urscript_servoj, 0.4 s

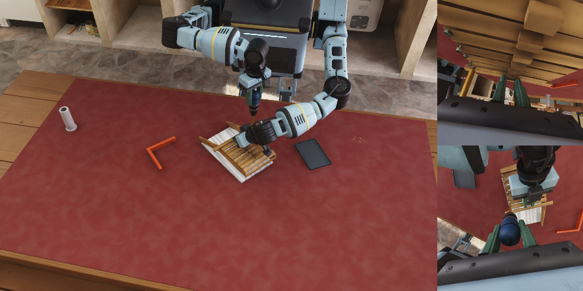R joints 136 13 -94 97 -72 88 -146, 444 5 264, 0 0 -100, 76 -65 0, 36. L joints 105 12 -90 65 -55 75 -87, 499 -45 102, -46 -54 -70, 76 -65 1, 17. Torso joints 397. Base. Camera 1561 153 1241, -65 -17 -74, -22 97 -3
servoj([2.3773, 0.2226, -1.6404, 1.6906, -1.2532, 1.5402, -2.5530]) # right
rq_move(171) # right
servoj([1.8257, 0.2149, -1.5713, 1.1357, -0.9636, 1.3070, -1.5161]) # left
rq_move(216) # left
set_torso([0.397])
set_base([0.000, 0.000, 0.0000])

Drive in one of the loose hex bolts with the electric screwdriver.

servoj([2.3992, 0.2234, -1.6565, 1.6989, -1.2387, 1.5256, -2.5518]) # right
rq_move(194) # right
servoj([1.8299, 0.2158, -1.5765, 1.1412, -0.9721, 1.3041, -1.5106]) # left
rq_move(232) # left
set_torso([0.394])
